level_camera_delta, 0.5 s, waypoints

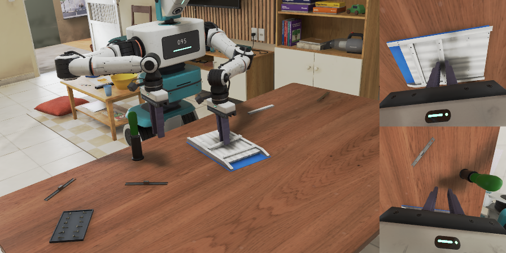R -158 595 1383, 0 100 0, -51 0 86, 32. L 87 685 1473, 6 100 3, -51 0 86, 16. Base. Camera 722, -3 39 92, 100 7 0

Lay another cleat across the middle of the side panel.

R500500500500500500500 L498505500497500506485 B500500500
